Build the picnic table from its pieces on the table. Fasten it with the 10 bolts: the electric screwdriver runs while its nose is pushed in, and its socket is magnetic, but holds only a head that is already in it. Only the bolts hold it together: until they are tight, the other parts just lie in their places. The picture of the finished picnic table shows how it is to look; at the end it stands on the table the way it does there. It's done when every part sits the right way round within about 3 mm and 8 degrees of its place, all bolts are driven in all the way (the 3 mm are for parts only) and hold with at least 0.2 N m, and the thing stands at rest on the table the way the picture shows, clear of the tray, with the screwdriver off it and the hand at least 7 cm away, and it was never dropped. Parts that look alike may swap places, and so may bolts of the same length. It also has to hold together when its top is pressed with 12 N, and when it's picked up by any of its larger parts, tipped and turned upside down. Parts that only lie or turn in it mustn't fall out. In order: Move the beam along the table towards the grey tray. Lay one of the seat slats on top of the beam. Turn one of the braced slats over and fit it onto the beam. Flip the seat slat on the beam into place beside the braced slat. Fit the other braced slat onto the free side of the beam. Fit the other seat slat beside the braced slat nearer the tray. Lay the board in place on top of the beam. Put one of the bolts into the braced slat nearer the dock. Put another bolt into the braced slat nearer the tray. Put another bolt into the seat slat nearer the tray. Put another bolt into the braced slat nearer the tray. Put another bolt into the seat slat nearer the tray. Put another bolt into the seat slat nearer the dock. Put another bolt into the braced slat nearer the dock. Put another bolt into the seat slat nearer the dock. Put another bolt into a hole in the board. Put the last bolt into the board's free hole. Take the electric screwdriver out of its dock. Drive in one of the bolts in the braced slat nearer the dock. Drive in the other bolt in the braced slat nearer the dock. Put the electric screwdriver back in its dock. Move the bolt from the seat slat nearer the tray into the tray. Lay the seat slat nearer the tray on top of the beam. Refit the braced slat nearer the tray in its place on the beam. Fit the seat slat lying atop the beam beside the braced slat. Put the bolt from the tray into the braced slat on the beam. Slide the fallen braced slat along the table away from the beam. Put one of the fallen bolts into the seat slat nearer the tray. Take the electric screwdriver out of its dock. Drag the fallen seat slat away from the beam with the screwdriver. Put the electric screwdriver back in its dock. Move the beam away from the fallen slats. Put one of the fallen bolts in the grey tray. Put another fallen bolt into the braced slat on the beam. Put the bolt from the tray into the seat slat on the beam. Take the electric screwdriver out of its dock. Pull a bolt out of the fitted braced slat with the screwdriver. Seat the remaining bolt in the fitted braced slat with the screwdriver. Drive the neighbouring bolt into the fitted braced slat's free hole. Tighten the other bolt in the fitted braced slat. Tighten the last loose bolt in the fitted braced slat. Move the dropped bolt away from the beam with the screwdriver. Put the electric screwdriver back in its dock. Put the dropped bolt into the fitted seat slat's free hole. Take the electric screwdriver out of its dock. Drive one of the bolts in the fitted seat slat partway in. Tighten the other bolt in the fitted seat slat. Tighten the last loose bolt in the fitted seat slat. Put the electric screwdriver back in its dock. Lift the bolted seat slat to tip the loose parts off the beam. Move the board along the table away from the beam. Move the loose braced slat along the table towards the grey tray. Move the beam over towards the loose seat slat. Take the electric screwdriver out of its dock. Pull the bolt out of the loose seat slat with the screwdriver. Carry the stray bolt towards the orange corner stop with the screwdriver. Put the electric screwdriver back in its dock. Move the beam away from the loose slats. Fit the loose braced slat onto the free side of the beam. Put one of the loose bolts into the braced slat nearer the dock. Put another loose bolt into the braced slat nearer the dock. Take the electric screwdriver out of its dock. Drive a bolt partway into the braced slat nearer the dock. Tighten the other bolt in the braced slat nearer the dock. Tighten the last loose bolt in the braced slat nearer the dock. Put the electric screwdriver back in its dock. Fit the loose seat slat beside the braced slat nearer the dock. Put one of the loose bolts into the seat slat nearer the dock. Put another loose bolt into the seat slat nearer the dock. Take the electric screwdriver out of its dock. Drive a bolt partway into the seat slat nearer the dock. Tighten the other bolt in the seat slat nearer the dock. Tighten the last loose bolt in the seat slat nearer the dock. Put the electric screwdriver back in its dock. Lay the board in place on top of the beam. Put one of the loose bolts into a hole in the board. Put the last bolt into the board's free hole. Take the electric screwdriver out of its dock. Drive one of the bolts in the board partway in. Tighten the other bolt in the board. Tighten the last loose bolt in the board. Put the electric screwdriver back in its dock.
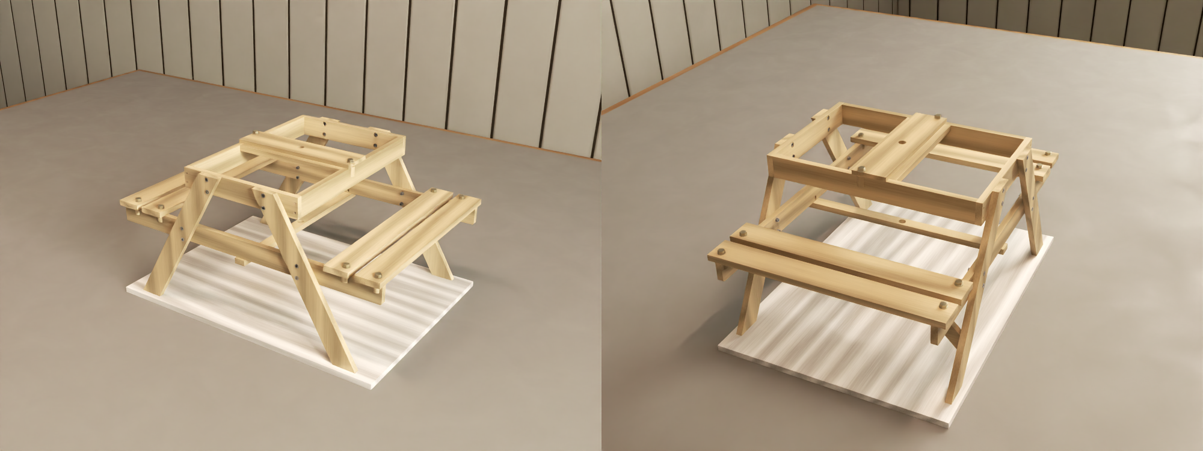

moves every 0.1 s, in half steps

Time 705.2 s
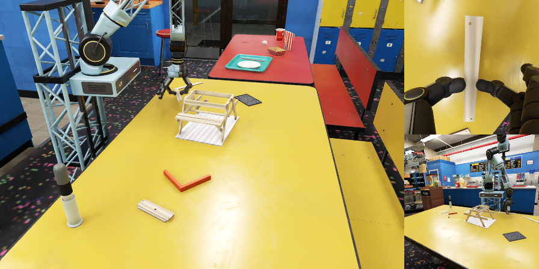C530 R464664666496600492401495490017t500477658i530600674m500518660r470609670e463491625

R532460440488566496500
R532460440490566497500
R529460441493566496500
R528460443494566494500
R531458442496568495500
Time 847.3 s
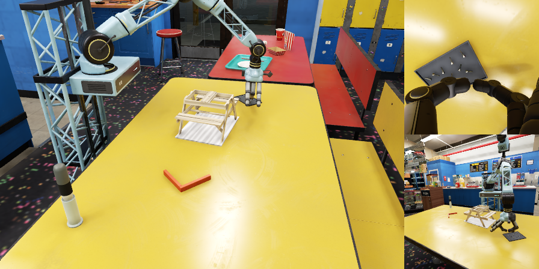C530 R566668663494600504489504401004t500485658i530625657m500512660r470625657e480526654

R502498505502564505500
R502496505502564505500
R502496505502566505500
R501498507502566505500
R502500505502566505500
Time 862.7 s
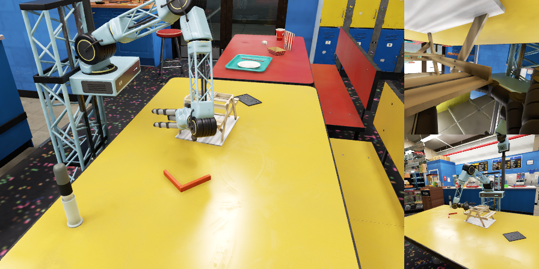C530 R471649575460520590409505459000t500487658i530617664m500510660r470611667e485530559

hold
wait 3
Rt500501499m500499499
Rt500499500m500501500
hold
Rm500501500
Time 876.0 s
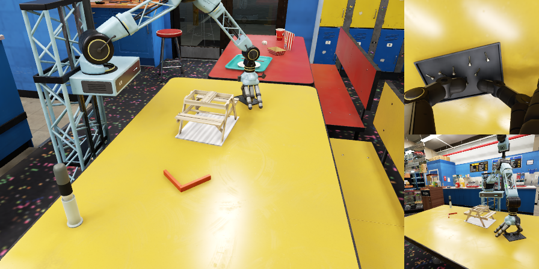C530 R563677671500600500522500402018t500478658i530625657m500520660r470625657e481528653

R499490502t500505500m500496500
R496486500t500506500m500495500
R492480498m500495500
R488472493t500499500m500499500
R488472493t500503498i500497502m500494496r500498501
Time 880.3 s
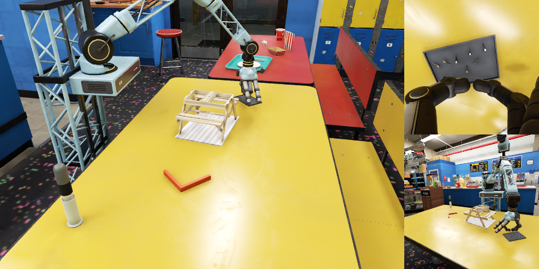C530 R561669670499600499523499403004t500485658i530624657m500513660r470625657e478521652

R500494504495492509500
R499494506492486514500
R500498509492484516500
R502504510492486516500
R501508507493488512500
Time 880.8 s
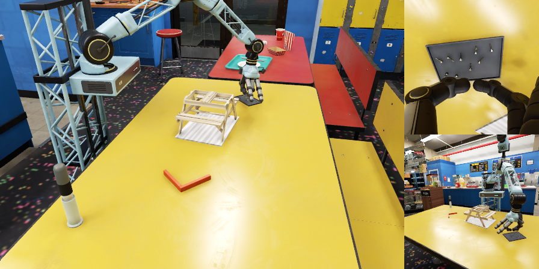C530 R560668672487599492535497406004t500485658i530624657m500513660r470625657e480528655

R503510504
R502508501499498502500
hold
R500500500
hold
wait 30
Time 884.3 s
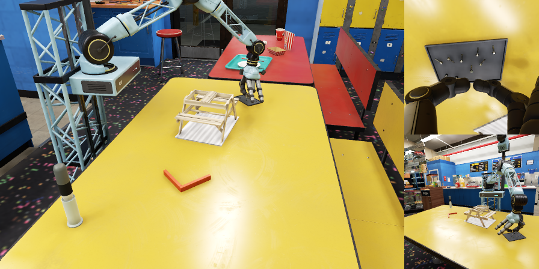C530 R561670672486599491537496407004t500485658i530624657m500513660r470625657e482531655

R502502501
R505510503
R507520504
R506528501500498500500
R503528499
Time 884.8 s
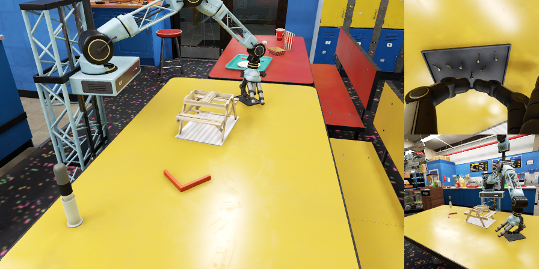C530 R562675672486598490537496407004t500485658i530624657m500513660r470625657e483534656

R501520498
R498512499
R498506499
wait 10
Rt500501500
Rt500504500m500496500
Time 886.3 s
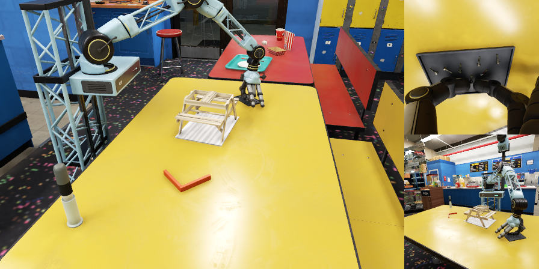C530 R562677672486599490538496407004t500485658i530624657m500513660r470625657e484536656

Rt500505500m500495500
hold
Rt500500499m500499499r500499501
R500496500i500499501r500497502
R500494500i500498501r500497503
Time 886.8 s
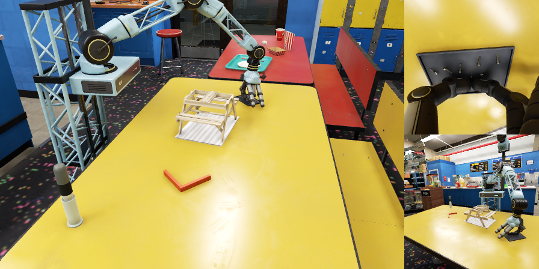C530 R562677672486599490538496407000t500487658i530624657m500510660r470624658e484536656

R500488500i500498502r500497503
R498482499r500497502
R498478499i500497502r500499501
R501476498i500499501
R503484499r500499500
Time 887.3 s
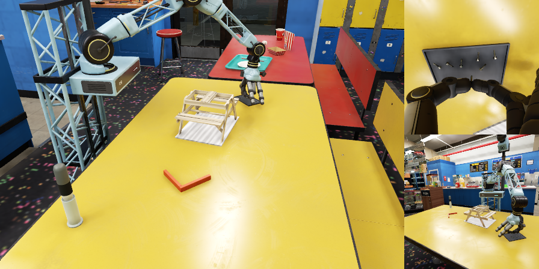C530 R562672672486599490538496407000t500487657i530620661m500510660r470622660e483533656

Ri500499501r500499500
Ri500499500
Rr500500501
Ri500499500r500499501
hold
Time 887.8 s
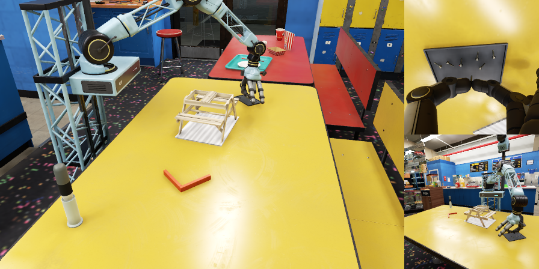C530 R562671672486599490538496407000t500487657i530620661m500510660r470619661e483533655

hold
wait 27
R498498499
R495492497499498502500t500501499i500498502m500498499r500498502
R491484495496496503500i500497503r500496503
R482472488490492506500i500496503r500494504
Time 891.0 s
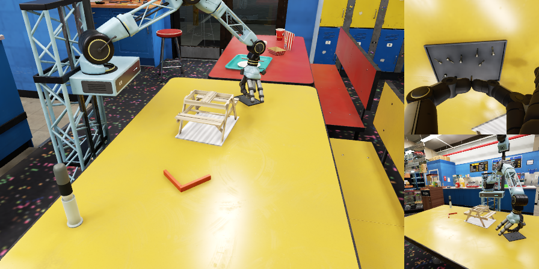C530 R561669671485598488540495408000t500487657i530617663m500510660r470616664e482532656

R467460480484484509500i500494505r500495504
R453452470476476515500i500495504r500496503
R439448461467470519500i500496503
R431454456462464520500
R423458457461462522500
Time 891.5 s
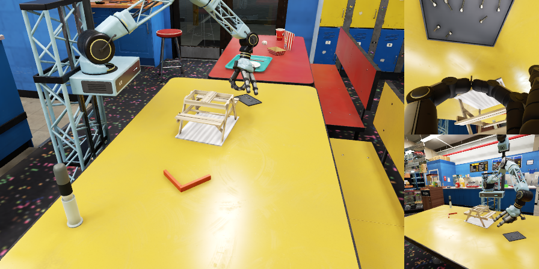C530 R545657661478589459563481425000t500487657i530611668m500510660r470611667e474525664

R418464454458462523500i500499500
R419468452458460523500
R420472455458460523500
R421472453456460522500
R419474452456458522500
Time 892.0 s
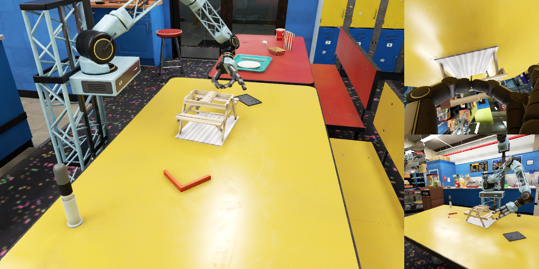C530 R524648648486563424589475462000t500487657i530610668m500510660r470611667e459520678

R417476451458458523500
R417478451459458521500
R418480449460458519500
R418486449460458519500
R420492450460458519500
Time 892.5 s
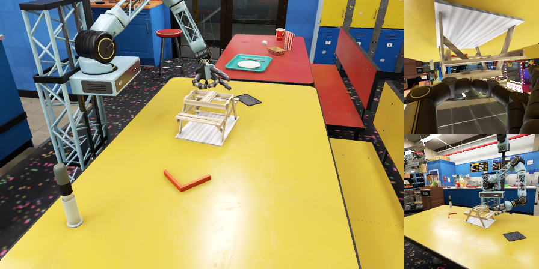C530 R503643633511531406599487507000t500487657i530610668m500510660r470611667e441519693

R431502456466464516500
R442512464473472513500
R461520475482480508500
R478522486490490506500
R490518493496496503500
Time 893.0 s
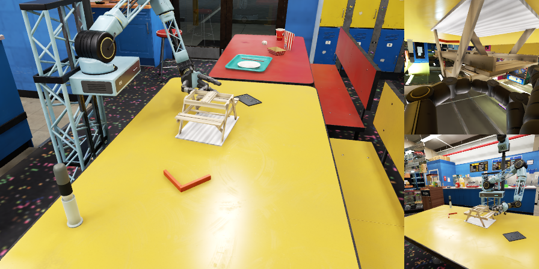C530 R492646626528516405596499528000t500487657i530610668m500510660r470611667e431528705

R496514498
hold
R500502500
hold
hold
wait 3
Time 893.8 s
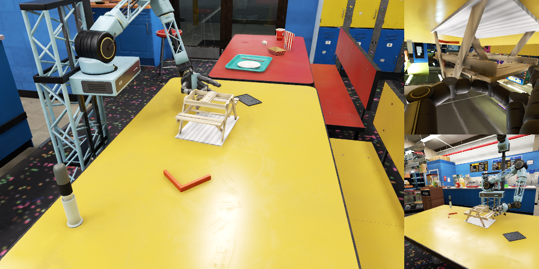C530 R492647626528516405596499528000t500487657i530610668m500510660r470611667e431529706

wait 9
R503504499
R503506499
R501506498
R498504499
hold
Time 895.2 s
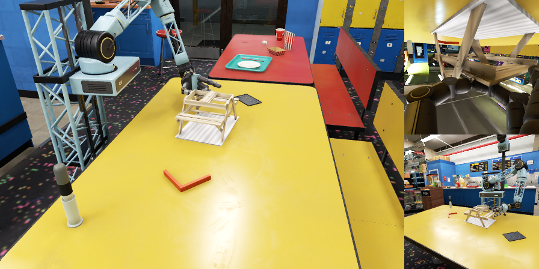C530 R492649626528516405596499528000t500487657i530610668m500510660r470611667e431531706

hold
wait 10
R501502498
R501504498
R501504498
hold
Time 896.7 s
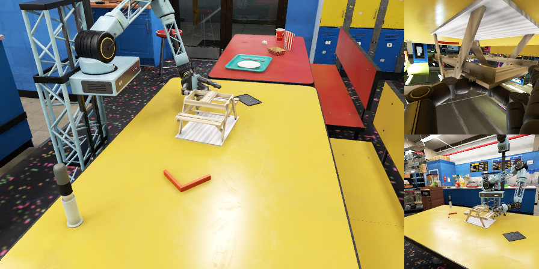C530 R492649626528516405596499528000t500487657i530610668m500510659r470611667e431531706

hold
hold
hold
hold
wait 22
R500496500
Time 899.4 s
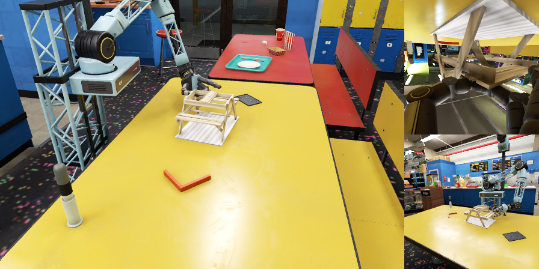C530 R492649626528516405596499528000t500487657i530610668m500509659r470611667e432531706

R499494497
R499494497508500502500
R498498499513500505500
R500500500510500503500
R501502498
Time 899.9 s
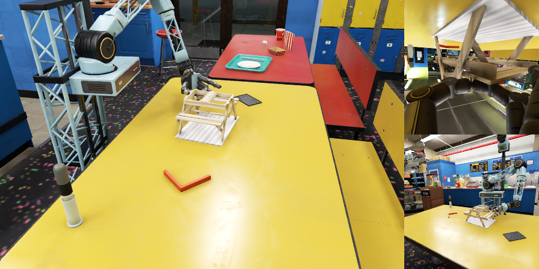C530 R492649626528522407596499528000t500487657i530610668m500509659r470611667e432526703

hold
hold
hold
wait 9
R500502500
R499506502
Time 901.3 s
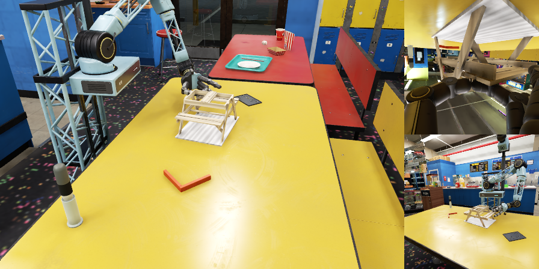C530 R492649626528522407596499528000t500487657i530610668m500509659r470611667e432526703

hold
hold
Rt500501500
hold
hold
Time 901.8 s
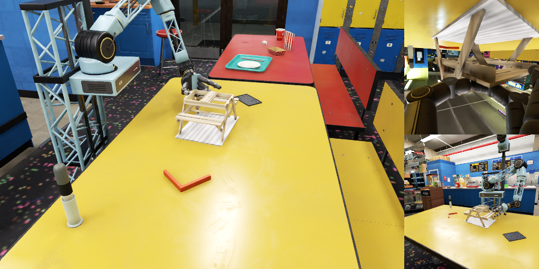C530 R492650626528522407596499528000t500487657i530610668m500509659r470611667e432527704

hold
Rt500501500
hold
Rm500498499
hold
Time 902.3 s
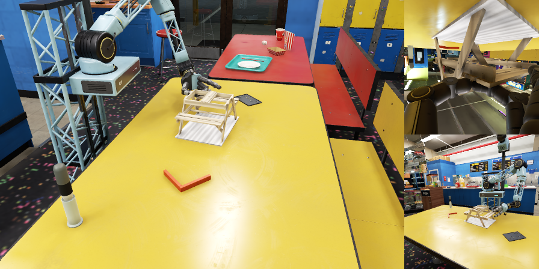C530 R492650626528522407596499528000t500488657i530610668m500509659r470611667e432527704

hold
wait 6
R501496498
R501492498
R498490499
R500490500
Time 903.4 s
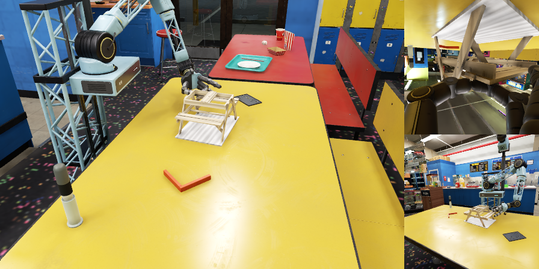C530 R492648626528522407596499528000t500488657i530610668m500509659r470611667e431526703

R509486505505504498500
R520482513510510494500
R540484526520520488500
R559490538527528483500
R574498544533534481500
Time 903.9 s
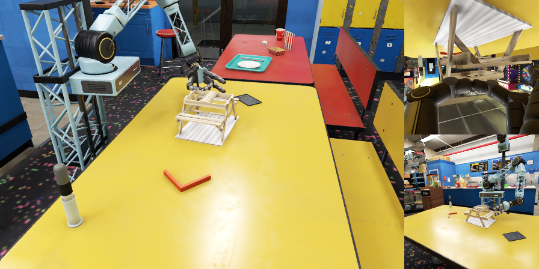C530 R498645630519531407598490517000t500488657i530610668m500509659r470611667e436518696

R584504547538538480500
R585506550539540478500
R583508549539542478500
R580514550539544478500
R580520550539544478500m500499500
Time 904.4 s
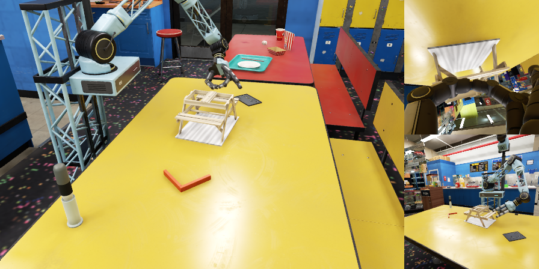C530 R521648646494563422591471470000t500488657i530610668m500509659r470611667e453516682

R578524549539544478500
R576528550538546480500
R575534547538548480500t500501499m500498499
R574540544539548478500
R573540546541548479500
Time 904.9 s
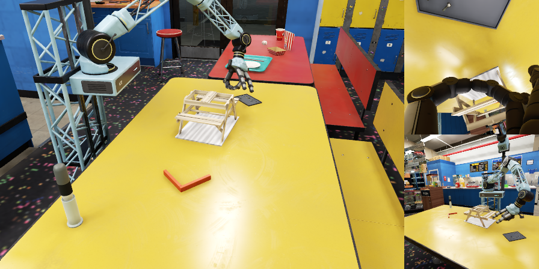C530 R542656660481587454562474426000t500488657i530610667m500509660r470611667e469523669

R571542545540548481500t500501500
R569544541536544483500
R560544537533540486500
R544540528525530486500
R527536517518520492500
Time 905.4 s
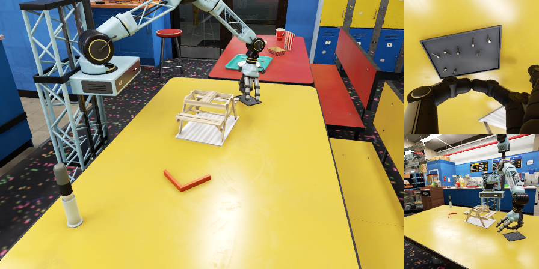C530 R559668671483598488527492404000t500488657i530610667m500509660r470611667e480530658

R512528511510510494500
R503520504
R497510501
R498504499
hold
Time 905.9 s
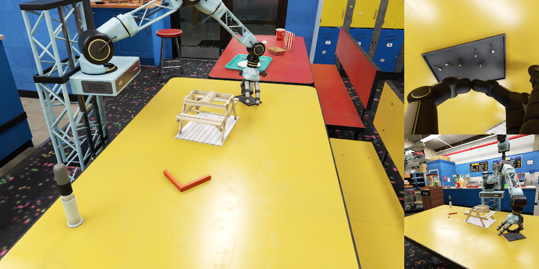C530 R560672672485599492522496403000t500488657i530610667m500509660r470611667e482532657

hold
hold
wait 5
R500504500i500501500m500499500
R500510500i500502499r500501499
R500516500i500503498r500503498
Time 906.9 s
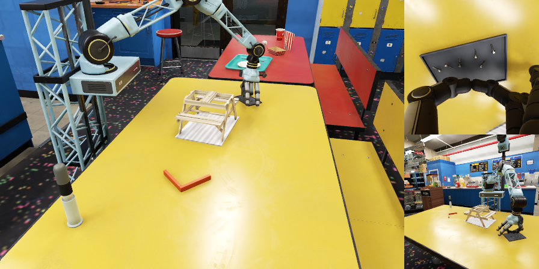C530 R560674673485599492522496403000t500488657i530612667m500509660r470611667e482533657

R500520500i500503498r500504497
R498516499i500504497r500504497
R498510499m500500499r500503498
R498504499i500501500m500500499r500501500
Rt500499500i500498502m500501500r500498502
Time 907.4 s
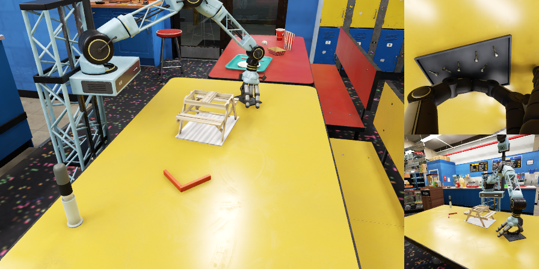C530 R560677672485599492522496403000t500488657i530616664m500509660r470617664e483535657

hold
Rt500498500i500499501r500498501
Rt500498500i500498501m500502500r500499500
Rt500498500i500497501
Rt500499500i500496502
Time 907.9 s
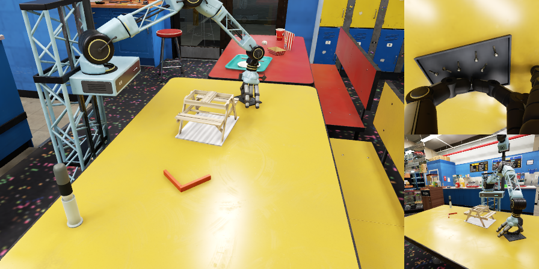C530 R560677672485599492522496403002t500486657i530613666m500511660r470613666e483535657

R500500500502500501500i500500499
Ri500500499
Ri500499500
R498496499i500498502
R498488499i500501500
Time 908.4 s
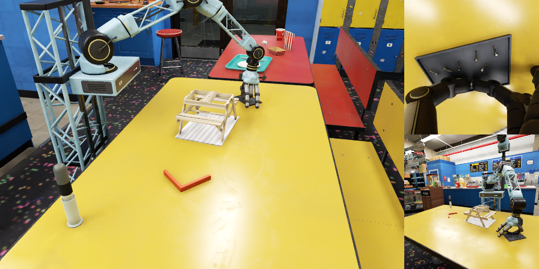C530 R560677672485599493522496403002t500486657i530613665m500511660r470613666e483535657

R495478497i500500501
R489468499i500505496m500501500r500505497
R488470498i500508494r500508494
R489478499t500499500i500509493r500508494
Ri500507495r500505496
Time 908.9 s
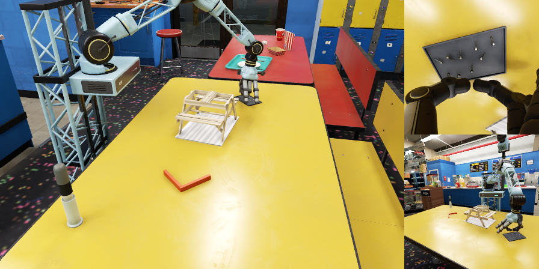C530 R558670672485599493522497403003t500486657i530622659m500512660r470620661e480529656

R498496499i500504497
Rr500504496
hold
Rr500504497
Rr500505496
Rr500503497
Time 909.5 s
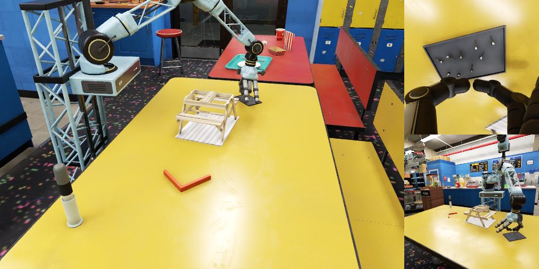C530 R558670672485599493522497403004t500485657i530624657m500512660r470625657e480529656

hold
hold
Rr500503497
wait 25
R500498500500502500500
R500496500
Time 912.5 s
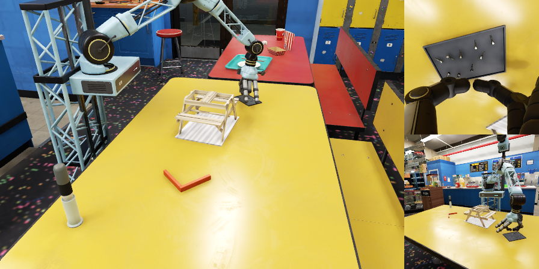C530 R558669672485599493522497402004t500485657i530624657m500512660r470622659e480529656

R499496497500502500500
R499496497500502500500
R501498498500502500500
R501502498500502500500
R501504498500502500500
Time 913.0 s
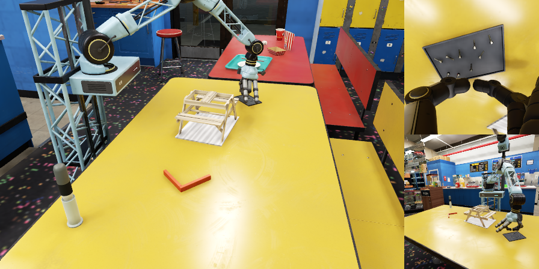C530 R558669672484599493520497402004t500485657i530624657m500512660r470622659e480528656

R501504498
R500504500
R500502500
hold
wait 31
R502504501
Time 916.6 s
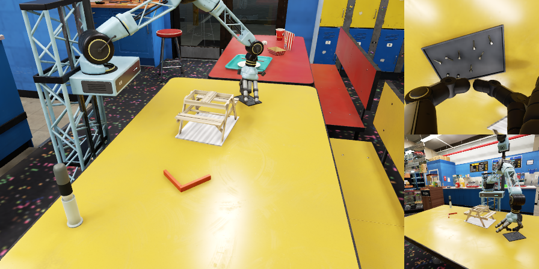C530 R558670672484599494519497402004t500485657i530624657m500512660r470622659e481529656

R506514501
R508524502
R508530502
R504528500
R500520500
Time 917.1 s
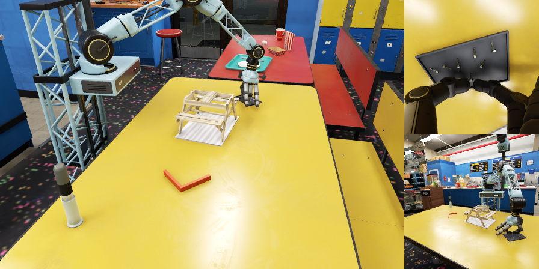C530 R559675672484599493519497402004t500485657i530624657m500512660r470622659e483534656

R500510500
R500502500
R500500500500498500500
Rt500500501
hold
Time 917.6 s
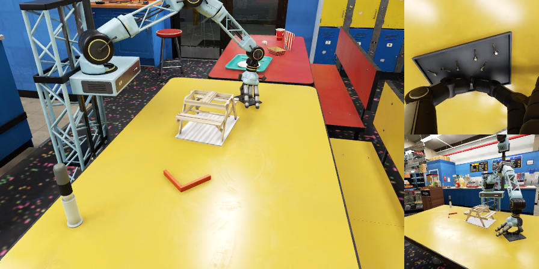C530 R559677672484599493520497402004t500485657i530624657m500512660r470622659e483535657

hold
hold
hold
Rt500499501
hold
hold
hold
hold
R500498500
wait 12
Rt500501500r500502498
Rt500505500m500496501
hold
Rt500505500m500495500r500503497
